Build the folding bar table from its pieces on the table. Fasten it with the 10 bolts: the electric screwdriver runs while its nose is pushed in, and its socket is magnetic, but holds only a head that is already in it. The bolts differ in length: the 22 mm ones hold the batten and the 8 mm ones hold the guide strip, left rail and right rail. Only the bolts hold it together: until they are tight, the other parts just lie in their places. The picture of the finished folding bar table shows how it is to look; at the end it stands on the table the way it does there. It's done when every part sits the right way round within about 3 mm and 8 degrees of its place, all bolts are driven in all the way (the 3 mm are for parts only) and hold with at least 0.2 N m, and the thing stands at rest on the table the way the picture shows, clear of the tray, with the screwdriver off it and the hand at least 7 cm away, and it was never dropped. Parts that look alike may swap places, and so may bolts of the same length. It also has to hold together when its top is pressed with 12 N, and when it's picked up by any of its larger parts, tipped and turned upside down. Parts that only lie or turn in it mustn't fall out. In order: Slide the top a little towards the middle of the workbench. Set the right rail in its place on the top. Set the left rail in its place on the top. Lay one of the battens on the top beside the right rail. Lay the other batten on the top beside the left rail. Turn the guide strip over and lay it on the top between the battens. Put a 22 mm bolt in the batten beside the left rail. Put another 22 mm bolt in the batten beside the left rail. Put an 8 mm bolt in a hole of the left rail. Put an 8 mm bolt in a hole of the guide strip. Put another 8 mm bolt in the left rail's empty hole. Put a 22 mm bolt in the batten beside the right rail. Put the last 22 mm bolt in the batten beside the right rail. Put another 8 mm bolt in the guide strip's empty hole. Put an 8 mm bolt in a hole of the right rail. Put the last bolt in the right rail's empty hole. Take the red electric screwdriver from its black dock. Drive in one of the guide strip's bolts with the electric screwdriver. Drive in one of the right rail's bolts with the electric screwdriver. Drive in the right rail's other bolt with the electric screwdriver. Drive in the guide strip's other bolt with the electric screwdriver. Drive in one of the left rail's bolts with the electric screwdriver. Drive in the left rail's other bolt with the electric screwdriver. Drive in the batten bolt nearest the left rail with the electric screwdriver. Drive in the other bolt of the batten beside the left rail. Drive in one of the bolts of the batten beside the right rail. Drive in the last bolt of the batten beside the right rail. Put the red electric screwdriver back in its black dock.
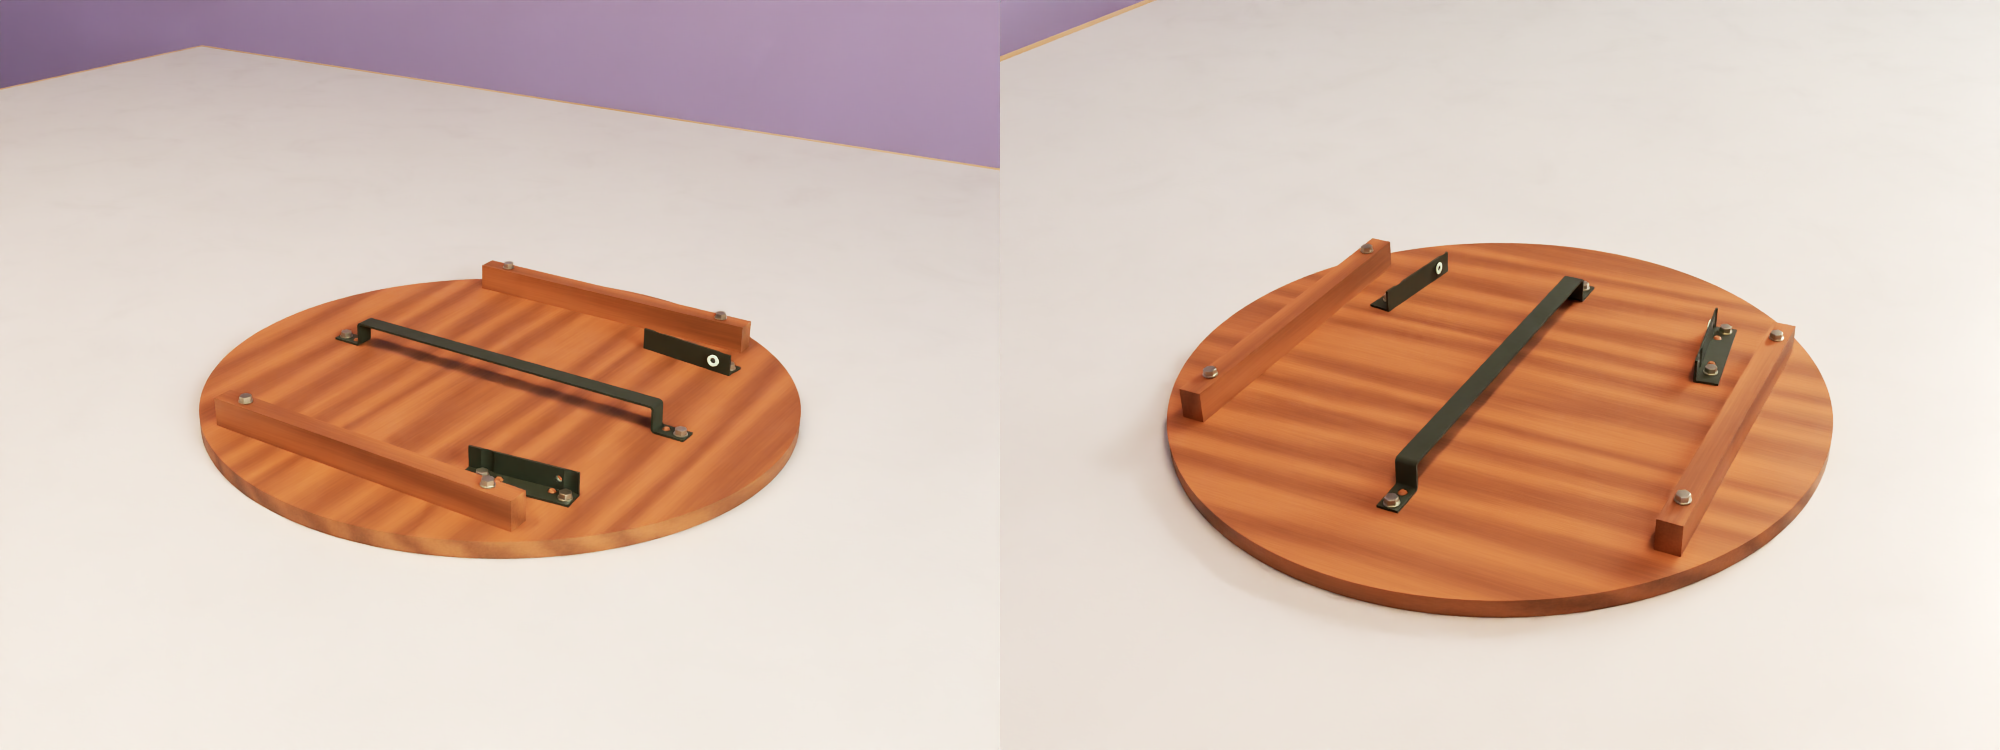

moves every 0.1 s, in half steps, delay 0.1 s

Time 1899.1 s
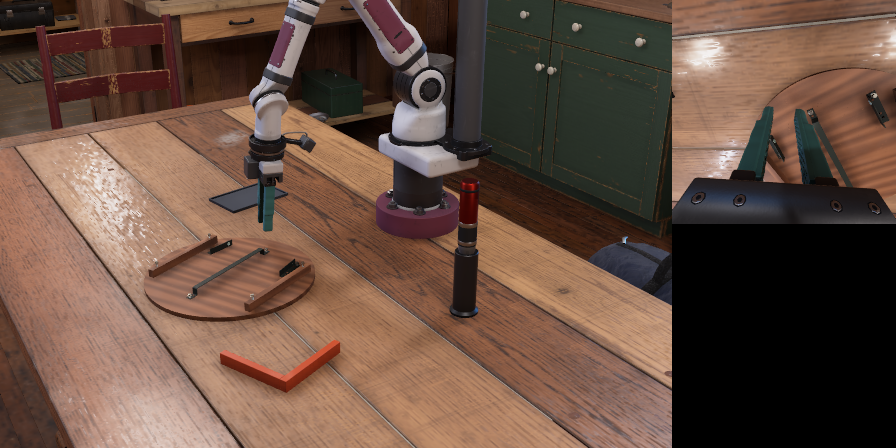C524 R463676636492599507539509408025

R480500555505454493500
R481500558505454493500
R483500558505454495500
R487500559503454494500
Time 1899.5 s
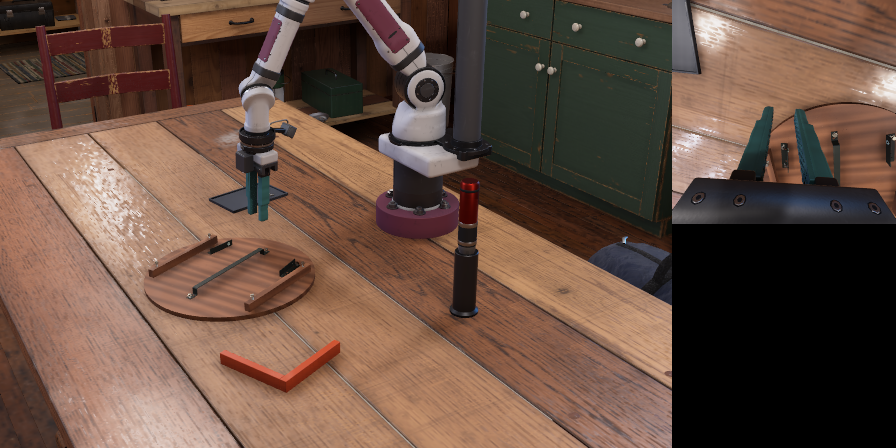C524 R458676648495600507568508428025

R491498561503454494500
R493498562503454494500
R492500564501452494500
R494504564501452494500
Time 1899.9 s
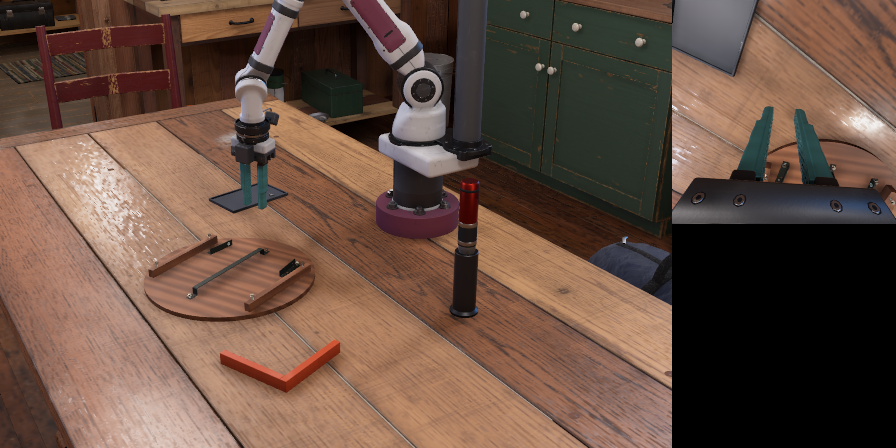C524 R456676661497600506589505456025

R497504560501454496500
R501502559501454496500
R505502560501454496500
R507502560501454496500
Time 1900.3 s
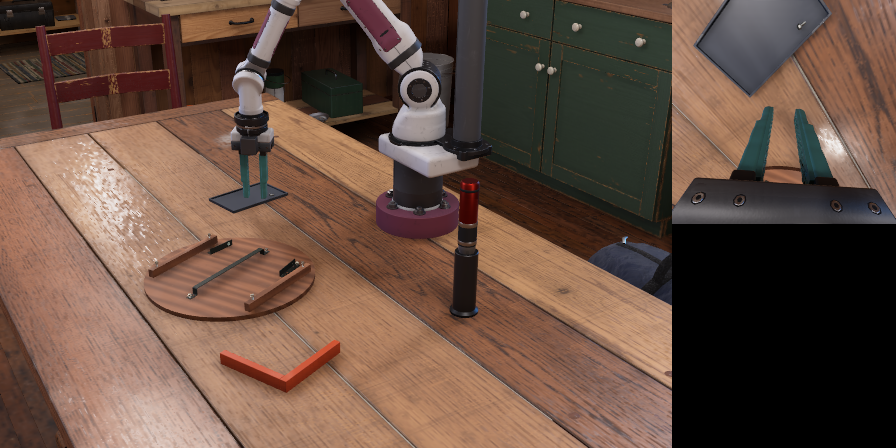C524 R455676675499600504600501490025

R509500561498452498500
R512500559498452498500
R514502559498454498500
R516510558498454500500
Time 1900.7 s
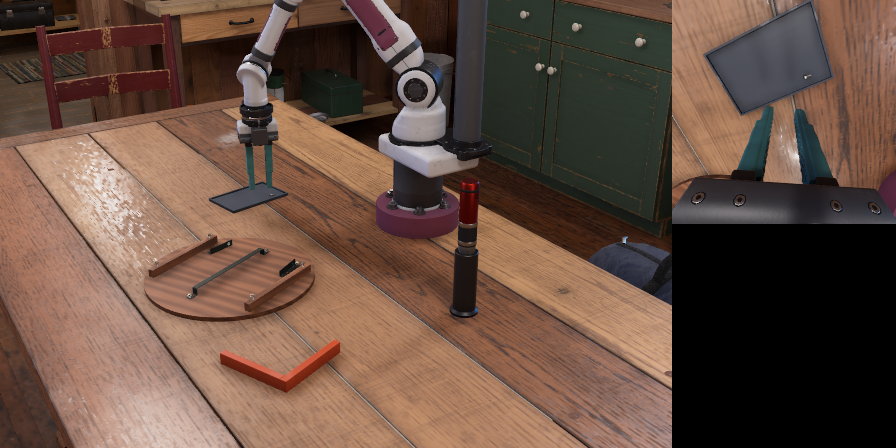C524 R457676688500600501597500526025

R515522552500458500500
R510532534500474500500
R507534516500488500500
R503522507
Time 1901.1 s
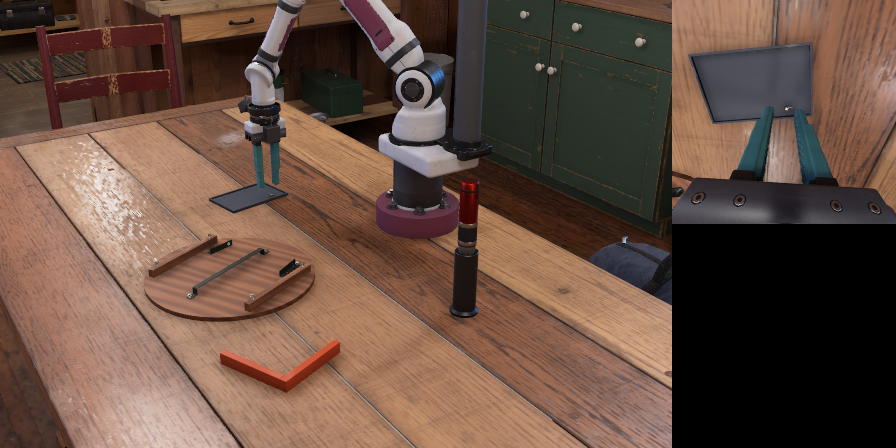C524 R460681698500600499585501552025

hold
hold
hold
hold
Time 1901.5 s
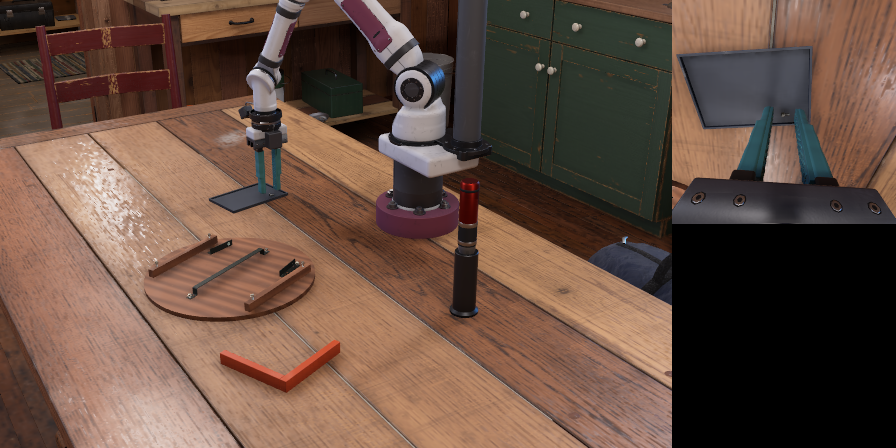C524 R460683699500600499584501554025

hold
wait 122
R500500500500500500494
R500506500500502500500
R502512500500504500500
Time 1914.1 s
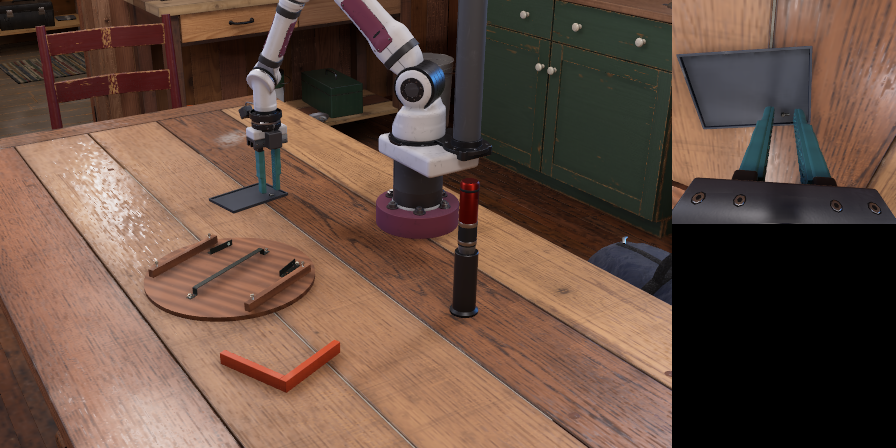C524 R460683699500600499585500553019

R502514500500504500500
R502514500
R502510500
hold
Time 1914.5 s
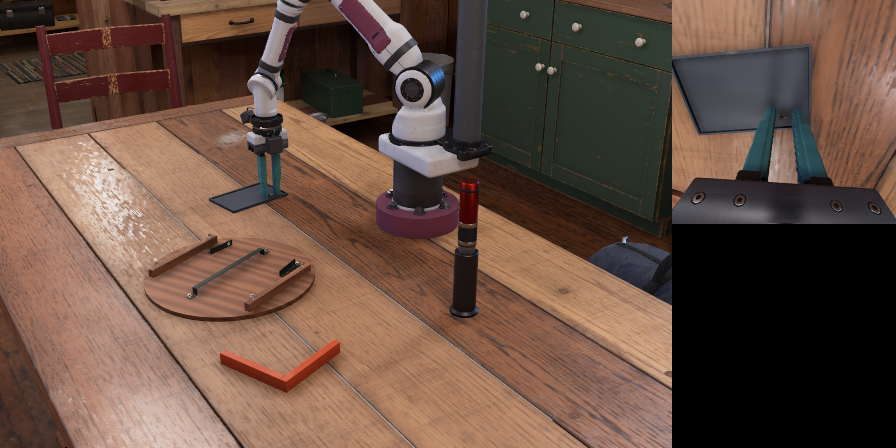C524 R461686699500600499586500552019

R500504500500500500481
hold
hold
hold
hold
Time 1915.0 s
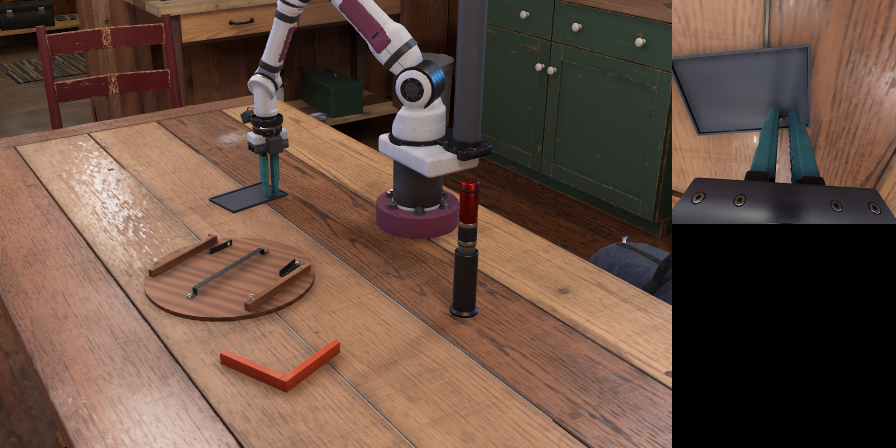C524 R461686699500600500586500551010

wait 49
R500490498
R499470496500502500500
R494456479500514500500
R488456455500528500500
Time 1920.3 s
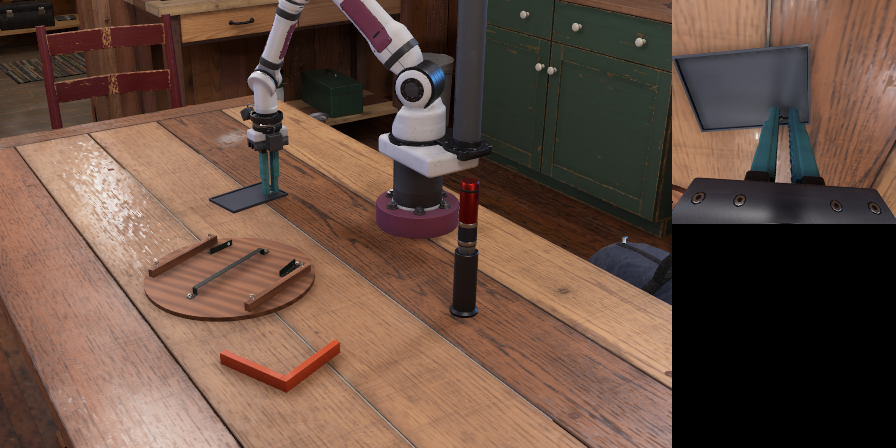C524 R460683699500600500586500551010

R483470438498538500500
R483488428498544500500
R488498423498546500500
R492502421498546500500
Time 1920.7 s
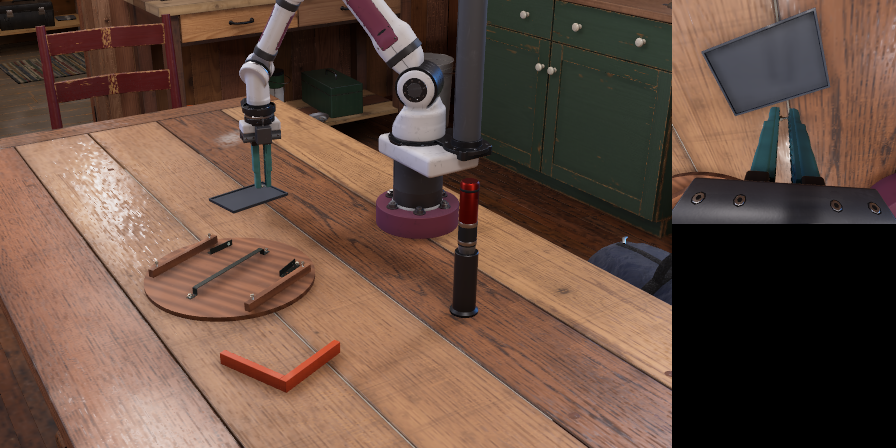C524 R457676686500600501597500526010

R494500420498548502500
R499498418498548502500
R502500419498546500500
R506504420498546500500
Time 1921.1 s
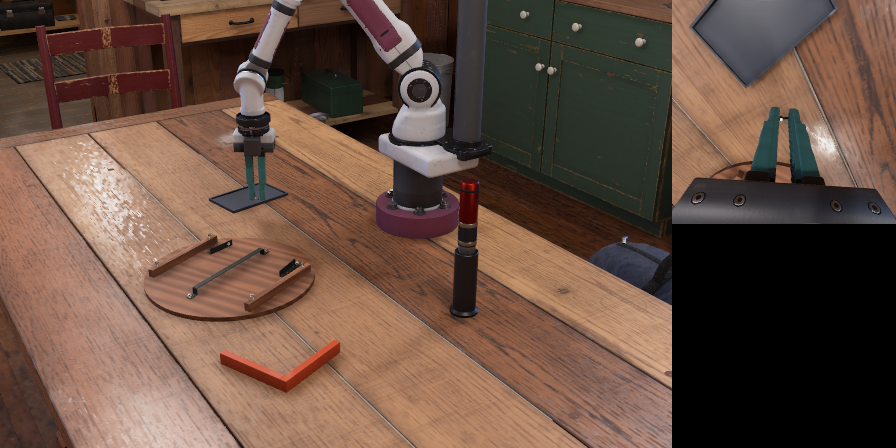C524 R456676669499600501600501491010

R510512433496540501500
R509522449496532501500
R508532467498522500500
R505538483498512500500
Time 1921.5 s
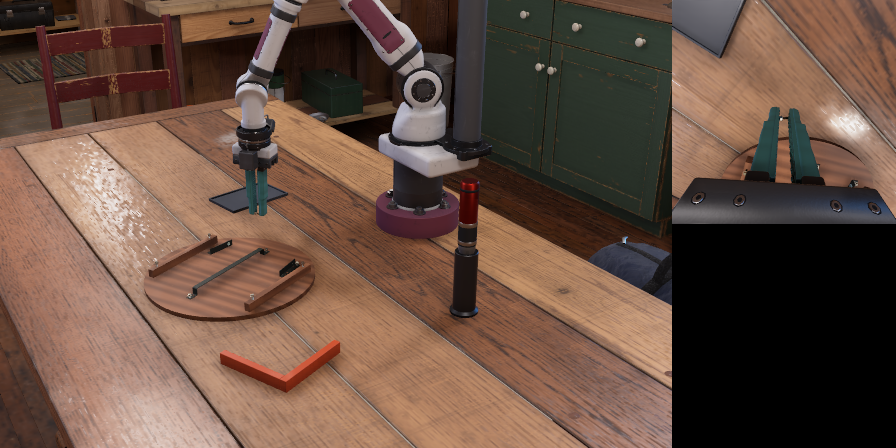C524 R458679654499600501592501461010

R501534494
R500524498
R500514500
hold
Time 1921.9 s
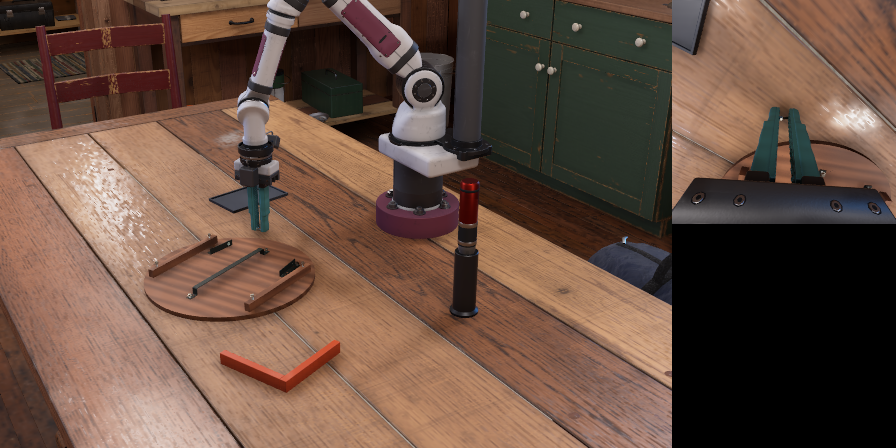C524 R459686652500600500590500457010

R500500500
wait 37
R500500500500500500514
R500500500500500500511
hold
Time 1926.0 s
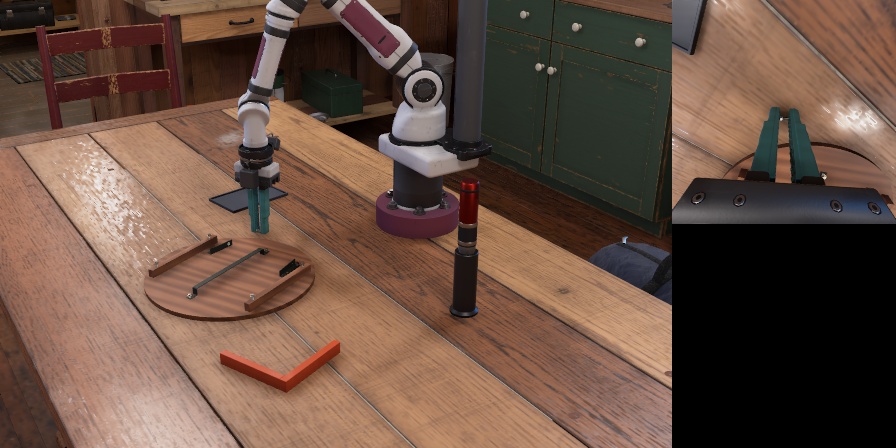C524 R459687652499600500590501457010

hold
R500498500500502498500
R500492500503510492500
R500484500507520483500
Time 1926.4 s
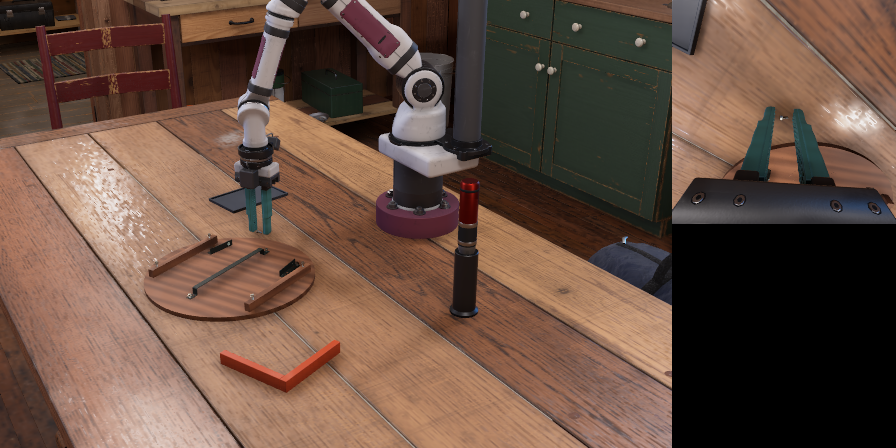C524 R459687652500600500590500456021

R500486500509530475500
R500492500510536469500
R500494500512538466500
R500496498512538466500
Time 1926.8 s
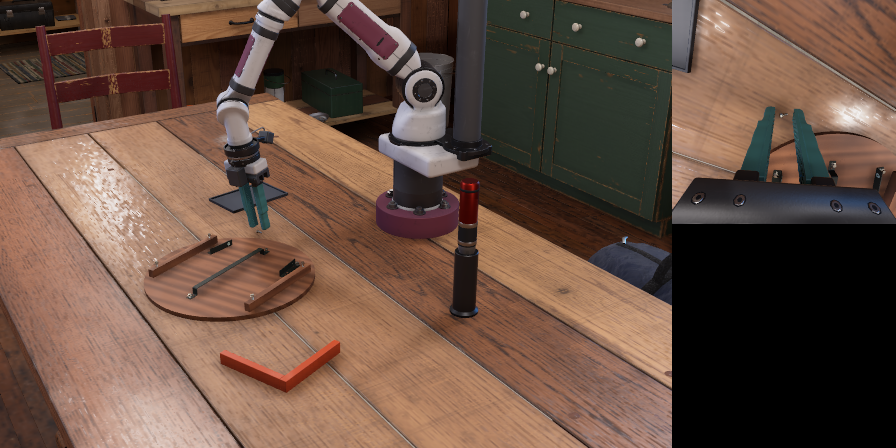C524 R459684652518598505578489438021

R500496498512538468500
R502498498510540467500
R502498498510540465500
R502500500512538466500
